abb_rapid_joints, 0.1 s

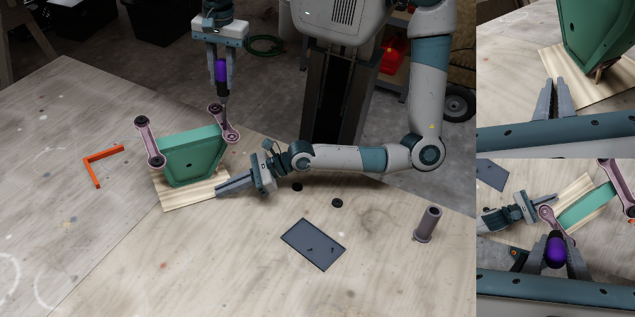R joints 100 35 -88 119 -79 91 -105, 497 -120 339, 0 3 -100, 16 -99 -3, 33. L joints 23 22 -58 101 -160 32 12, 583 -81 22, 56 -69 -46, -78 -63 0, 8. Torso joints 757. Base. Camera 1266 411 976, -61 -38 -70, -53 84 0
T_ROB_R: MoveAbsJ [99.9,35.2,-88.4,119.3,-79.2,90.8,-104.9], vmax, fine, tool0;
T_ROB_R: g_MoveTo 33.4;
T_ROB_L: MoveAbsJ [22.7,21.8,-57.7,100.5,-159.9,32.1,12.0], vmax, fine, tool0;
T_ROB_L: g_MoveTo 8.1;
Set_torso [757.0];
Set_base [0.0,0.0,0.0];

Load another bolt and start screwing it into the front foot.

T_ROB_R: MoveAbsJ [100.6,33.9,-88.9,118.6,-78.9,92.1,-104.4], vmax, fine, tool0;
T_ROB_R: g_MoveTo 23.1;
T_ROB_L: MoveAbsJ [23.2,21.2,-59.0,98.1,-159.6,35.0,11.7], vmax, fine, tool0;
T_ROB_L: g_MoveTo 9.0;
Set_torso [755.3];
Set_base [0.0,-0.1,0.0];
